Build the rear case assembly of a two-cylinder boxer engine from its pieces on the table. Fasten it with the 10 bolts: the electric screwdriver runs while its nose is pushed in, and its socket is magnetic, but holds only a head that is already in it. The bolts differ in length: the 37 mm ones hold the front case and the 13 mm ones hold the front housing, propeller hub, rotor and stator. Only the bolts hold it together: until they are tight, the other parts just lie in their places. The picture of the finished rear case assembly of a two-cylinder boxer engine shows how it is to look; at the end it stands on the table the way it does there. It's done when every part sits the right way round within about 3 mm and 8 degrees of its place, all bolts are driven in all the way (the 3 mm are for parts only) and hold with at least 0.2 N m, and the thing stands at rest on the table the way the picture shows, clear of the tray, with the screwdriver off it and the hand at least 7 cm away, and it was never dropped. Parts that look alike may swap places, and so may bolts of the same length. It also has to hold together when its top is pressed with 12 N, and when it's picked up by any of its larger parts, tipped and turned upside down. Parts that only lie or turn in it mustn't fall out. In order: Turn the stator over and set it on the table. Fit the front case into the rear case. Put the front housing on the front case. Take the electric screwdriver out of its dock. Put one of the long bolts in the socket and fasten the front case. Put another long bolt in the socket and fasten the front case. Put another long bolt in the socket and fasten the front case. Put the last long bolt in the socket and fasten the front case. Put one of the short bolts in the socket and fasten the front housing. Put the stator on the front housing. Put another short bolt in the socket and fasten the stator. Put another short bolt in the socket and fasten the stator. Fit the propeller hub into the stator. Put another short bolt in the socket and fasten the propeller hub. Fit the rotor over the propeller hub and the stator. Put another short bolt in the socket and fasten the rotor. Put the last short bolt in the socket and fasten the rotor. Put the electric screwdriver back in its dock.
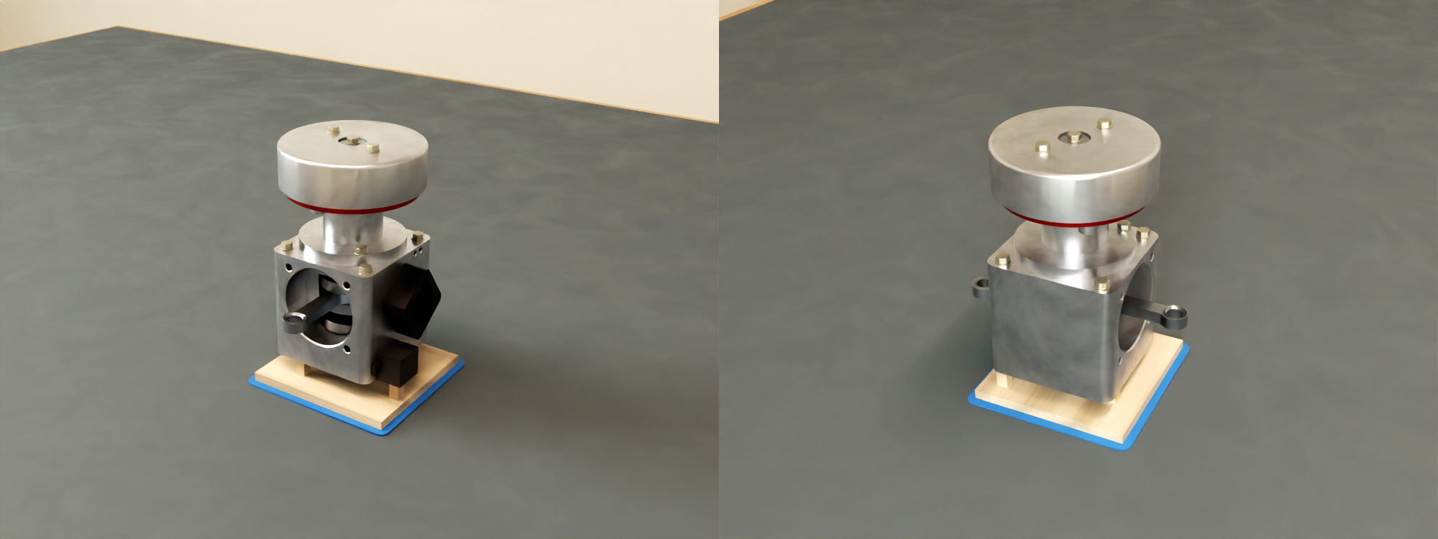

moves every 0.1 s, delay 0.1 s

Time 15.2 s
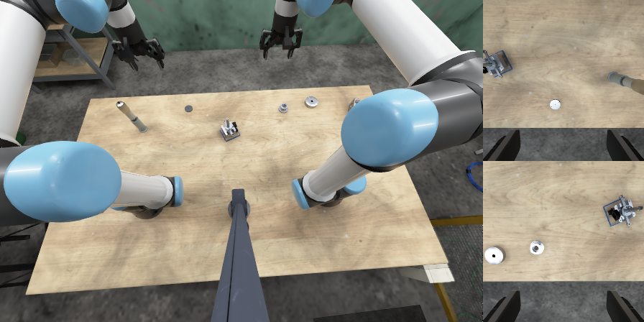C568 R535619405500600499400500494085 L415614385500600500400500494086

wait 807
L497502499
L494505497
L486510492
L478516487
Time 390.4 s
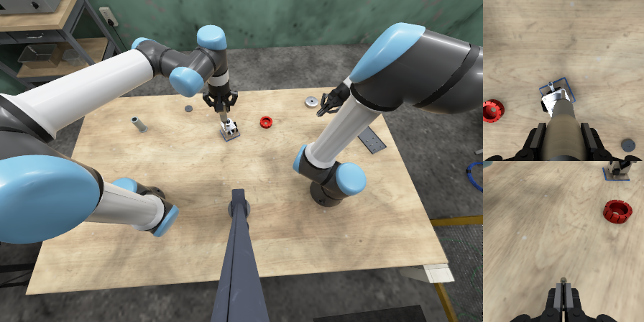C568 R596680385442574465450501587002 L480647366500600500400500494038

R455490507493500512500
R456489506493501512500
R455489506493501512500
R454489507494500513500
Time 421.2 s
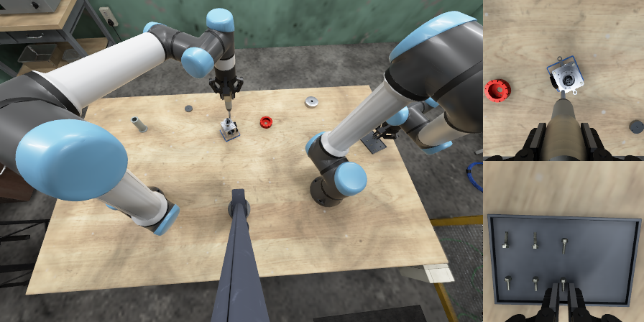C568 R681703366499600500455499589009 L485646382500600500400500494038

hold
hold
L500505500
hold
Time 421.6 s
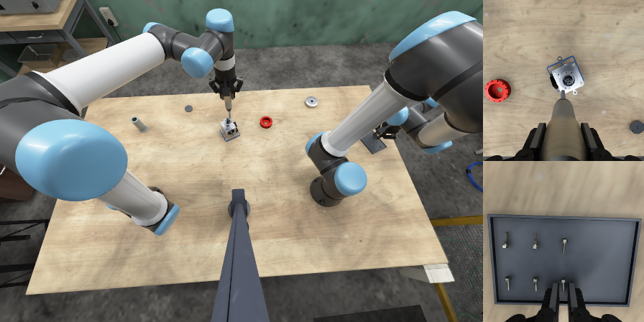C568 R681703366499600500455499589009 L485646382500600500400500494038

hold
hold
hold
hold
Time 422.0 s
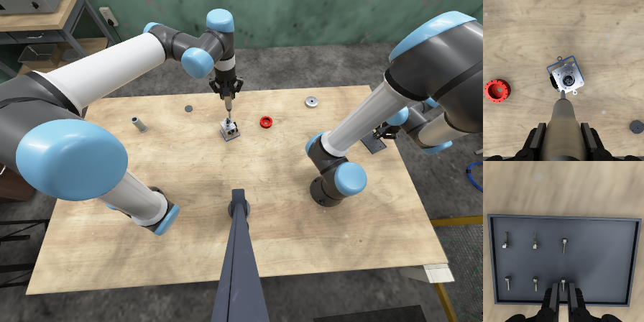C568 R681703366499600500455499589009 L485646382500600500400500494038

hold
R500500500500500500491
hold
hold
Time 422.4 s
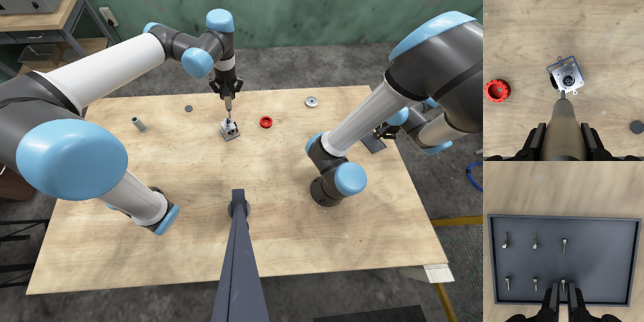C568 R681703366499600500455499589002 L485647382500600500400500494038

hold
hold
hold
hold
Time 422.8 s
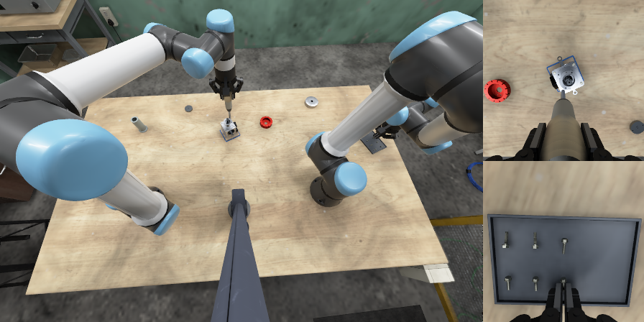C568 R681703366499600500455499589002 L485647382500600500400500494038

hold
hold
hold
hold
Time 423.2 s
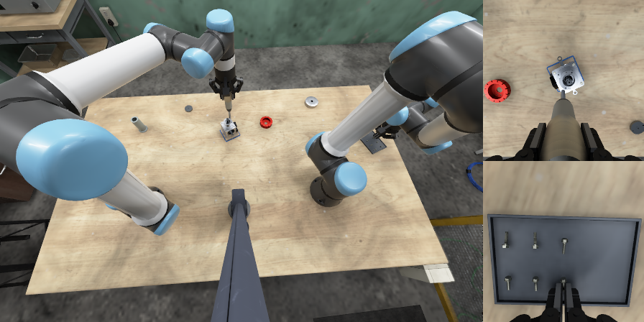C568 R681703366499600500455499589002 L485647382500600500400500494038

hold
hold
hold
hold
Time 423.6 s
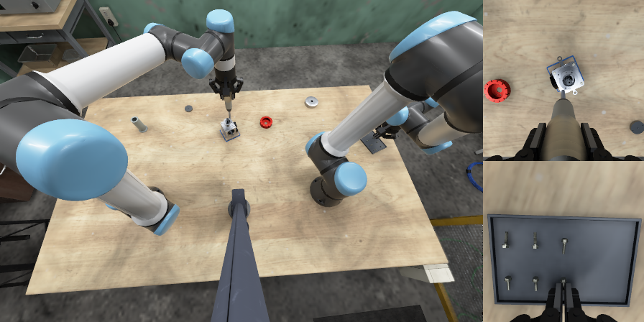C568 R681703366499600500455499589002 L485647382500600500400500494038

hold
hold
hold
R500497500
